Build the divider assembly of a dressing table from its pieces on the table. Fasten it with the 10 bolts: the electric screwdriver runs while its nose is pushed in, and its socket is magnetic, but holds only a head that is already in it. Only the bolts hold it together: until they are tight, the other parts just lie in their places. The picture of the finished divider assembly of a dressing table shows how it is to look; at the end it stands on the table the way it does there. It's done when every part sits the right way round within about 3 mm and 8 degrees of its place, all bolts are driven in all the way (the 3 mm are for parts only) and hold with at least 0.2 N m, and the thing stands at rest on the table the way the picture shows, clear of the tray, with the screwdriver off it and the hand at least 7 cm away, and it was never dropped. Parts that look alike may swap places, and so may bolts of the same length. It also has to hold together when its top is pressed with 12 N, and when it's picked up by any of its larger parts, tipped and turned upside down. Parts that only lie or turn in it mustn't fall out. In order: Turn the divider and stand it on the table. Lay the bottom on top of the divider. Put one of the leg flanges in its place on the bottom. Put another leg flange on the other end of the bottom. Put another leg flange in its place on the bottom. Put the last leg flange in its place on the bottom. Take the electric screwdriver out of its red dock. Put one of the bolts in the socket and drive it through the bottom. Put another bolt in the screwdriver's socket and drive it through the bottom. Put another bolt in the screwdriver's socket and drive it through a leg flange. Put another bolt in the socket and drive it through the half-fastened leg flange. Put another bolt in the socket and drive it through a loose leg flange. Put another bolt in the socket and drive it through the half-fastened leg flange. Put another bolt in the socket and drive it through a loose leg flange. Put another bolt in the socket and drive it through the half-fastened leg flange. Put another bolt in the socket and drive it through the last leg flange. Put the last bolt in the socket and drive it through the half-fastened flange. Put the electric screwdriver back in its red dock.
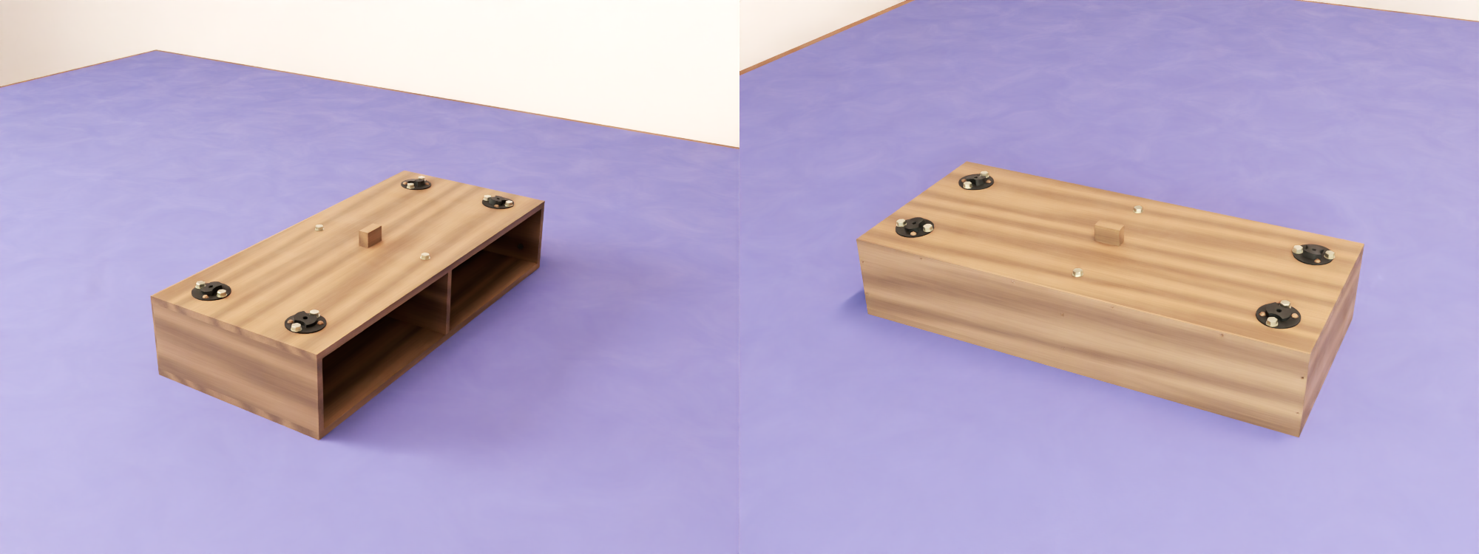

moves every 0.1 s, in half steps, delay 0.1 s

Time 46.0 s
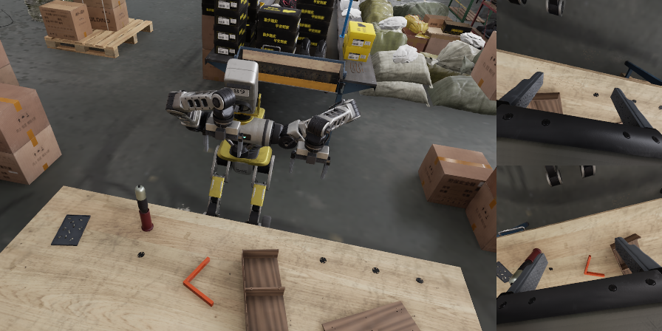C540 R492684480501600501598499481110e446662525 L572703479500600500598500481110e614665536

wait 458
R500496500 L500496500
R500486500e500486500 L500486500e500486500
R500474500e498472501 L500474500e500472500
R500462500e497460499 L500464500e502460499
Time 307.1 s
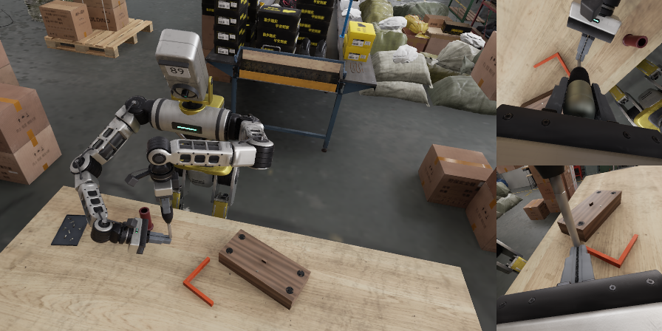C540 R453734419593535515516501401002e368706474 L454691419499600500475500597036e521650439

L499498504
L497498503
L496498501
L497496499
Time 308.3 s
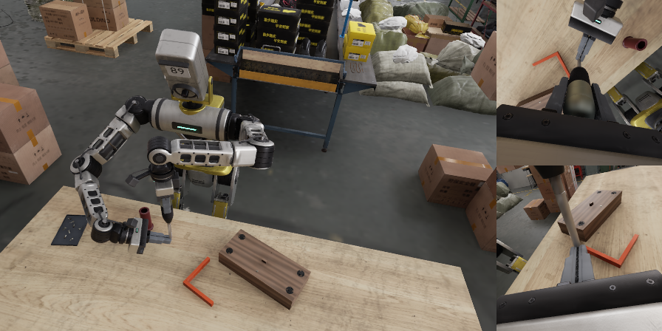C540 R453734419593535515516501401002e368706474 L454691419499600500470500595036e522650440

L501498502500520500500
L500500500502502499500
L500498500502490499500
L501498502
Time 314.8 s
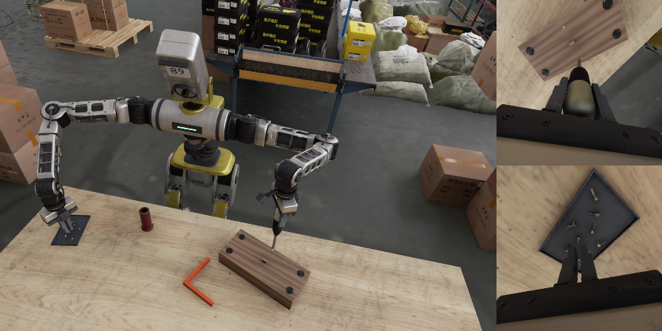C540 R347764446506600496561499579007e333675512 L544709426499600500474500597036e584673483

hold
hold
hold
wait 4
L496508499
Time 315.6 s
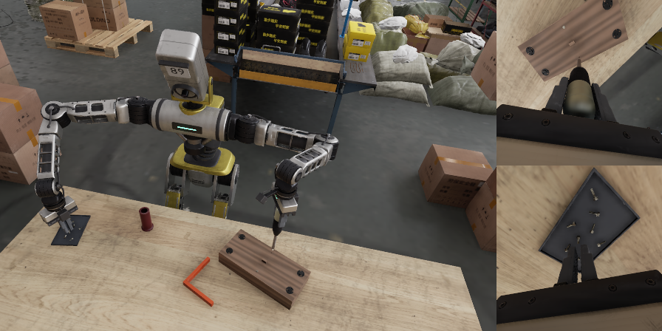C540 R347764446506600496561499580007e333675511 L544709426499600500474500597036e584673483

L494516500
L496516499
L497510499
L500506500
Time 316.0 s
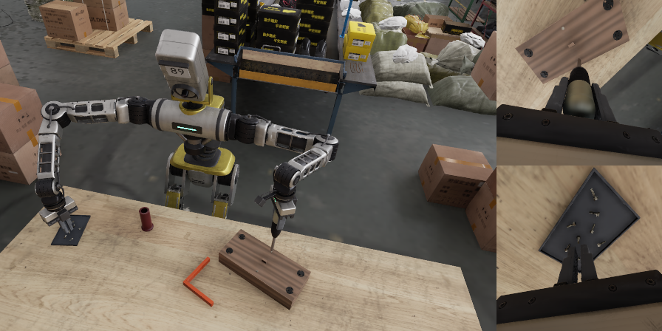C540 R347764446506600496561499580007e333675512 L543713426499600500474500597036e584673483

L500502500
L500502500
L500502500
hold
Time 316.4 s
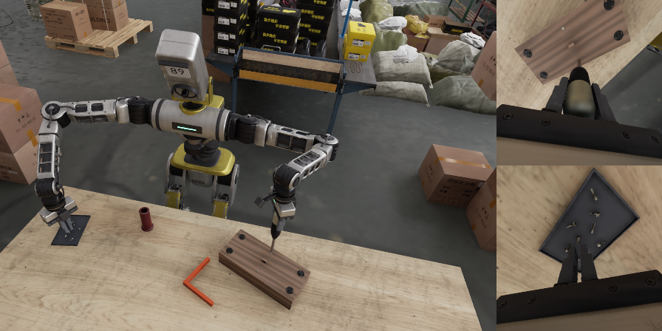C540 R347764446506600496561499580007e333675512 L543714426499600500474500597036e584673483

hold
L500498500
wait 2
L500500500
L500504500
L500506500
L501506502
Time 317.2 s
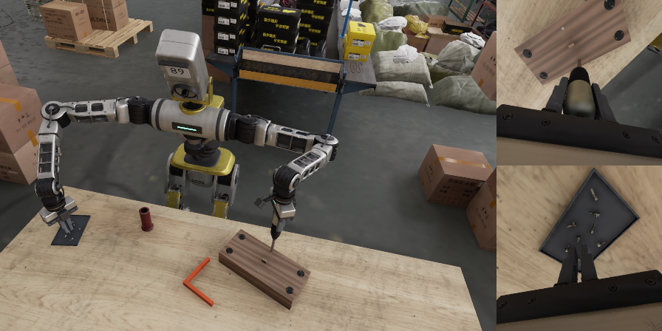C540 R347764446506600496561499580007e333675512 L543715425499600500474500597036e584673483

L501508502
L500510500
L500512500
L500512500
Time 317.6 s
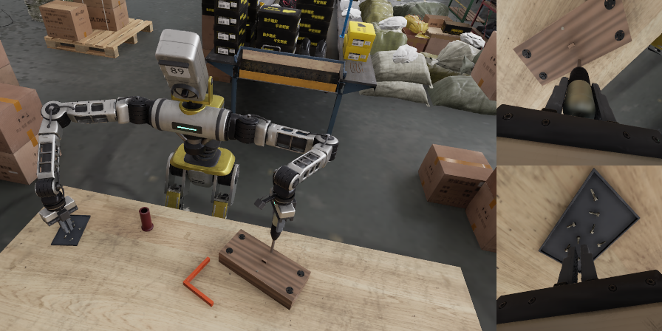C540 R347764446506600496561500580007e333675511 L543716426499600500474500597036e584674484

hold
L500510500
hold
L500510500
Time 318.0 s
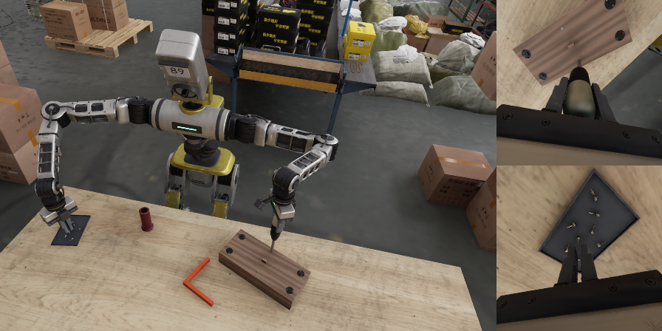C540 R347764446506600496561499580007e333675511 L543716426499600500474500597036e584674484

hold
hold
L501512502
hold
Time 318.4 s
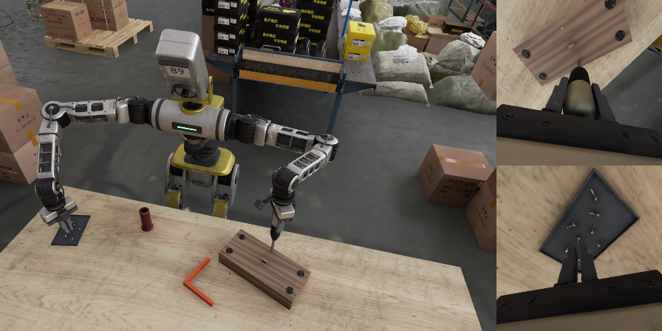C540 R347764446506600496561499580007e333675511 L543716426499600500474500597036e584674483

hold
hold
hold
L500510500
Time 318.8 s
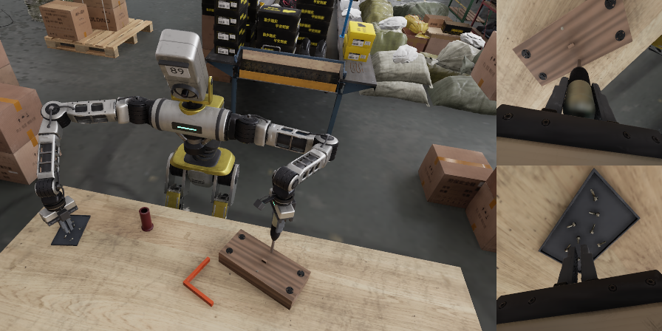C540 R347764446506600496561500580007e333675511 L543717426499600499474500597036e584674484

hold
hold
hold
hold
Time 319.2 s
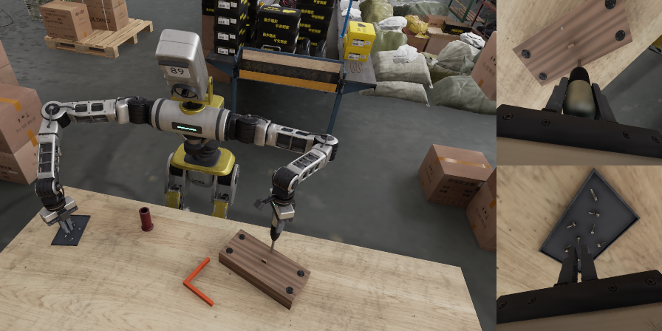C540 R347764446506600496561499580007e333675511 L543717426500600500474500597036e584674484

hold
hold
hold
hold
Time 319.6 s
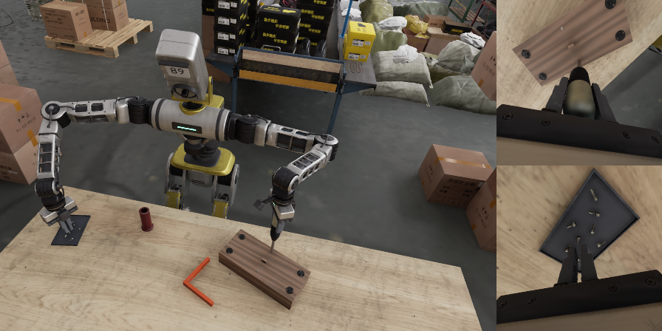C540 R347764446506600496561500580007e333675512 L543717426500600500474500597036e584674484

hold
hold
hold
hold
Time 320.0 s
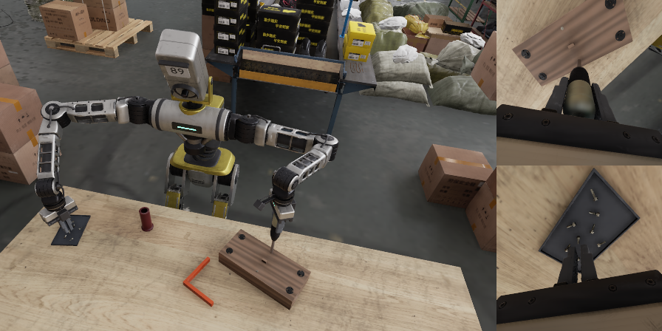C540 R347764446506600496561500580007e333675512 L543717426500600500474500597036e584674484

hold
hold
hold
hold
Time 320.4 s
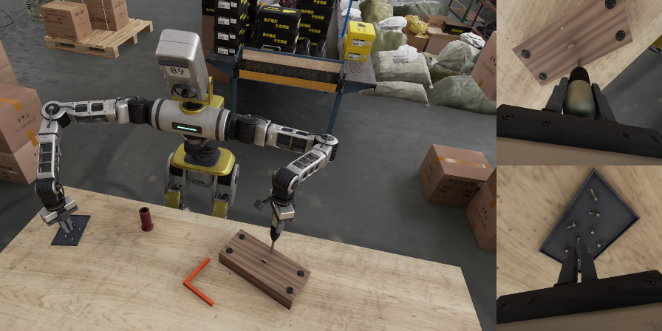C540 R347764446506600496561499580007e333675512 L543717426500600500474500597036e584674484

hold
hold
hold
hold
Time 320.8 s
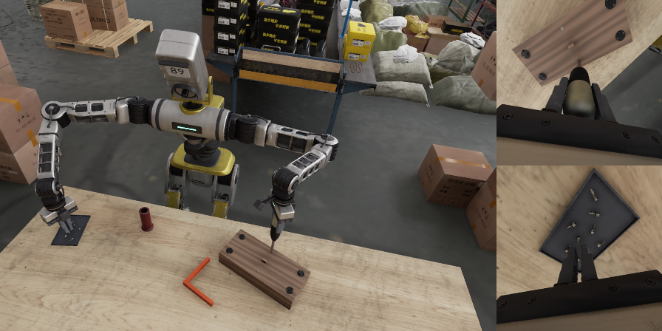C540 R347764446506600496561499580007e333675512 L543717426500600500474500597036e584674484

hold
hold
hold
hold
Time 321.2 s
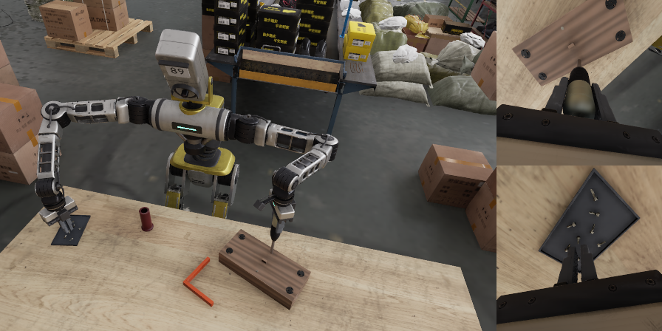C540 R347764446506600496561499580007e333675512 L543717426500600500473500596036e584674484

hold
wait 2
L500504500
L500500500
L500498500
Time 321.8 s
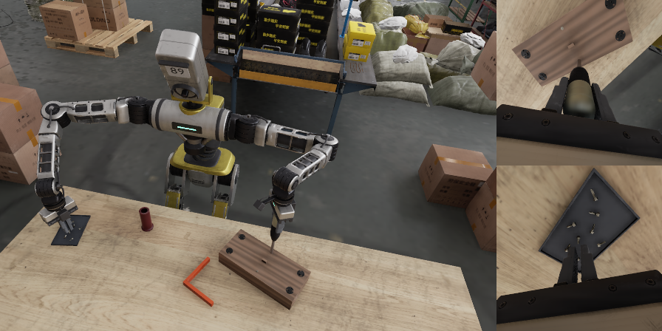C540 R347764446506600496561499580007e333675512 L543717426500600500474500597036e584674484

hold
hold
L500502500
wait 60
R500504500 L498500501
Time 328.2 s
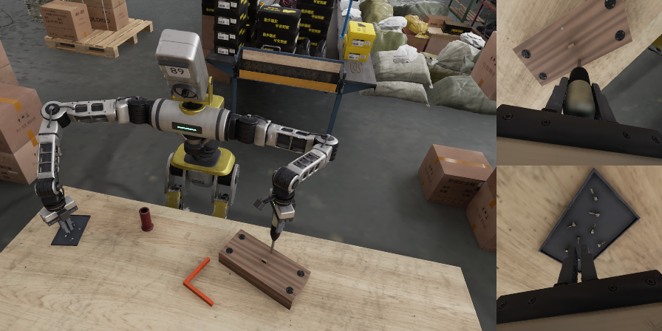C540 R347764446506600496561499580007e333675512 L543716426499600500474500597036e584674483

R500516500500502500500 L494500500501500496500
R500528500500504500500 L487502500501500489500
R498528501 L477502501501500483500e489486472
R500518500 L472504503499500479500
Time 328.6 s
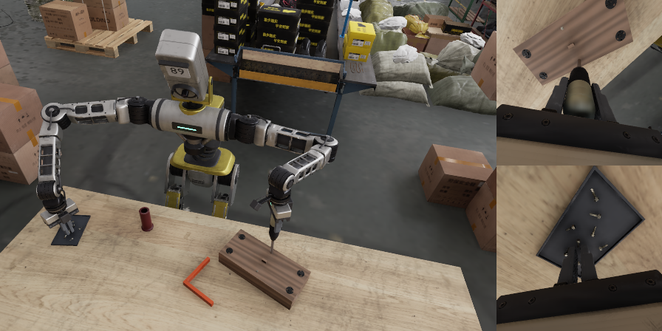C540 R347768446506600496562499578007e333676510 L541716426505600500474501597036e584673481

R502508499 L469506502499500477500
R500504500500500500493 L468506500501500477500
L468506500501500477500e468484450
L471508501501500478500
